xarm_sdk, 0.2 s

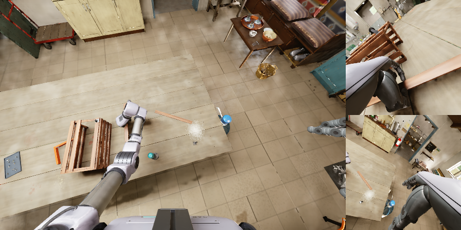R 218 -313 630, 1 0 -100, 100 0 1, 96, tips 15 -12 123, 26 105 124, 5 106 125, -16 106 122, -40 102 103. L 482 357 35, 0 0 -100, 36 -93 0, 10, tips 15 -28 109, 22 -60 110, 5 -45 63, -12 -43 56, -28 -40 51. Base. Head 0 69. Camera 216 0 869, 36 0 -93, 0 -100 0
right.set_servo_cartesian([217.6, -312.9, 629.6, 179.7, 0.1, 89.9])
right.set_gripper_position(850)
right.move_thumb(15.0, -11.9, 123.1)
right.move_index(25.9, 105.4, 124.4)
right.move_middle(5.0, 106.2, 125.3)
right.move_ring(-16.1, 106.2, 121.7)
right.move_little(-39.7, 102.0, 103.2)
left.set_servo_cartesian([482.0, 357.3, 35.0, -179.9, 0.2, 21.0])
left.set_gripper_position(87)
left.move_thumb(15.1, -27.8, 109.0)
left.move_index(22.1, -60.2, 110.1)
left.move_middle(5.0, -45.2, 62.8)
left.move_ring(-11.8, -43.2, 55.9)
left.move_little(-27.8, -40.2, 50.9)
base.move(0.0, 0.0, 0.0)
head.move(0.0, 68.8)

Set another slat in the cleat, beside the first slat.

right.set_servo_cartesian([217.6, -312.7, 629.4, 179.7, 0.1, 89.9])
left.set_servo_cartesian([482.1, 357.4, 36.6, -179.9, 0.2, 20.7])
left.set_gripper_position(0)
left.move_thumb(16.7, -40.3, 104.1)
left.move_index(21.1, -47.9, 102.9)
left.move_middle(5.0, -45.2, 62.7)
left.move_ring(-11.7, -43.3, 56.3)
left.move_little(-27.8, -40.2, 50.4)
base.move(0.0, 0.1, 0.0)
